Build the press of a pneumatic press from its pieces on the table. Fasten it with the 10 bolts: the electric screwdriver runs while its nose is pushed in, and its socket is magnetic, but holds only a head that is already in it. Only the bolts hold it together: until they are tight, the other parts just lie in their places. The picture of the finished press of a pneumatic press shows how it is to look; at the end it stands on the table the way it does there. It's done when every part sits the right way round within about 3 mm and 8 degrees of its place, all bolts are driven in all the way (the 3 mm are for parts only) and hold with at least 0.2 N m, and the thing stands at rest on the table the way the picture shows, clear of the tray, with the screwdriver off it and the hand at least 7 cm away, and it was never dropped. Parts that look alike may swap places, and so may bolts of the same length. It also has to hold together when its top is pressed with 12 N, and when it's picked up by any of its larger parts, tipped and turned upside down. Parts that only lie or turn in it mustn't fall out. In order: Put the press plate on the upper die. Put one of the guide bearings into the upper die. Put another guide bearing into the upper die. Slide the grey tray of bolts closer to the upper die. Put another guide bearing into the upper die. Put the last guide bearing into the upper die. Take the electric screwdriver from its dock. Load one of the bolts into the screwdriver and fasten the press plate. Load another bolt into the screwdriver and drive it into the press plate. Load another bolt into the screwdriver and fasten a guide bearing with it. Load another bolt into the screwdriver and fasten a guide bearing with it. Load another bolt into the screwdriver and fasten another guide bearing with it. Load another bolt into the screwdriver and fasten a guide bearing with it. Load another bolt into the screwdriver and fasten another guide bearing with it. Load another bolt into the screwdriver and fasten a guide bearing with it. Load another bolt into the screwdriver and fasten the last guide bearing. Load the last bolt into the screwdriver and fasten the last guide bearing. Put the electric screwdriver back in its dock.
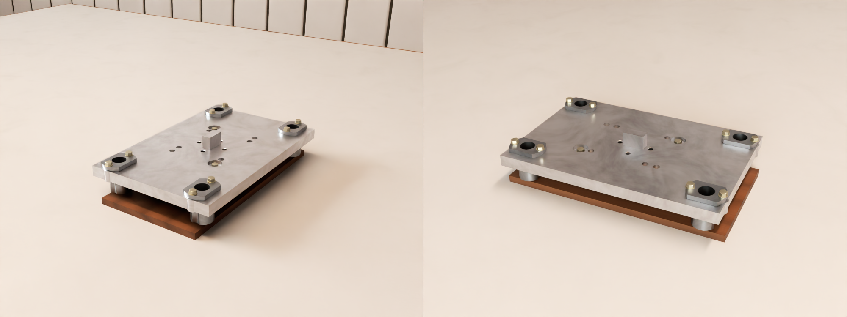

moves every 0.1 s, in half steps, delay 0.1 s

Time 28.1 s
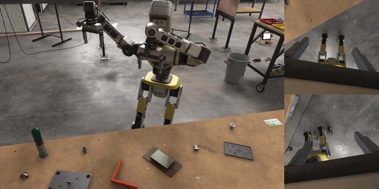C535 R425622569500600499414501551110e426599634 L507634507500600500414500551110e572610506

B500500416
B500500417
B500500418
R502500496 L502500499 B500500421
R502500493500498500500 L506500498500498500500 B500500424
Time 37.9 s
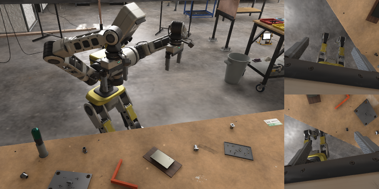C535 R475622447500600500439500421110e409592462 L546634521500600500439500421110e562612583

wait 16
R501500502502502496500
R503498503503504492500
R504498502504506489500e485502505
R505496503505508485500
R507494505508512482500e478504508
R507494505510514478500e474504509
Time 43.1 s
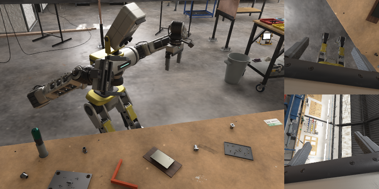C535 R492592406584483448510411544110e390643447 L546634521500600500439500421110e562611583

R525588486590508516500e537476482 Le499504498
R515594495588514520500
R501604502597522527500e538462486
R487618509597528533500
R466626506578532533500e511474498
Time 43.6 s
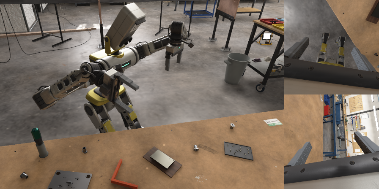C535 R497617404576540448524409465110e398636443 L546634521500600500439500420110e562612583

R455624496560532530500
R449614496549530527500e491496505
R448612500543530526500
R446600501538528523500e488504505
R446596507535528523500
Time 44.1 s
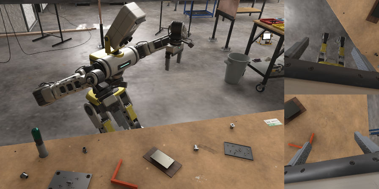C535 R484648404547580462525447419110e396636444 L546634521500600500439500421110e562612583

R447584511532526522500
R448578516529524522500e493504504
R449568517528524521500 Le496504498
R453560519527522519500e494502505
R456554519524520519500
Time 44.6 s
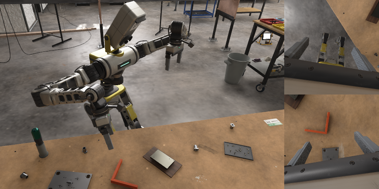C535 R470670408523595479511476403110e393639445 L546635521500600500439500420110e562612583

R460542518519518516500
R462544520519518516500
R467536517516516515500
R473528515513512512500
R478522514511510509500
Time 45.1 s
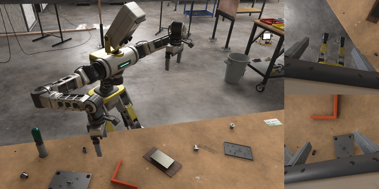C535 R460681413506600494497494400110e392640445 L546634521500600500439500421110e562611583

R481518511509508508500e497496503
R487514509506506508500 Le497506497
R491508505e498498501
R496504501501502502500 Le497504497
Re498492501
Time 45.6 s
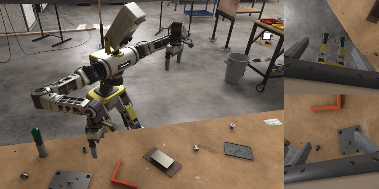C535 R456684415500600499491500400110e392640445 L546634520500600500439500421110e562611583

Le499506498
Re500492500
Le497504500
Re500494500
Le499504498
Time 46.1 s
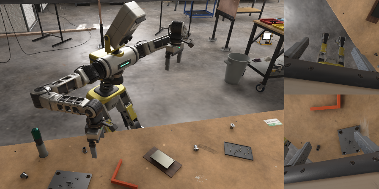C535 R456685415500600500491500400110e392640445 L546634521500600500439500420110e562611583

hold
hold
R497500500500500500491
R485512495
R469524485500500500476
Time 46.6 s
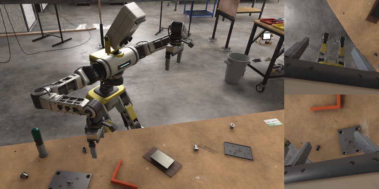C535 R456685415500600500491500400101e391642446 L546634521500600500439500421110e562612583

R448538470
R432550463500500500482
R425556462
R424556460500498500483
R427552460e476516521
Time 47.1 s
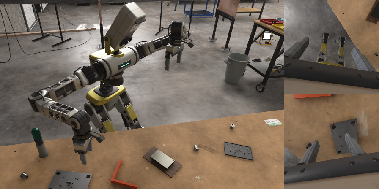C535 R440697406501600500491500400053e383651452 L546634521500600500439500421110e562612583

R430550465500500500492
R444542472
R458532478498500501495
R470520483
R478516487
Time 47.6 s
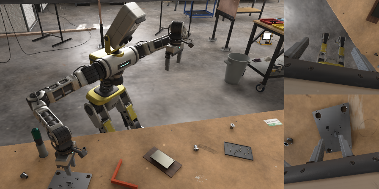C535 R425708398500600500492500400037e379653455 L546634521500600500439500421110e562611583

R485512492
R489508493
hold
R499502498500500500503
hold
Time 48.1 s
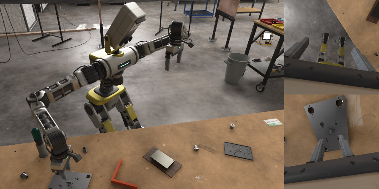C535 R421710397500600500492500400038e379653455 L546634521500600500439500421110e562611583

R500500500500500500494
hold
hold
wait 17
R501504502500500500497
R501518502500500500507
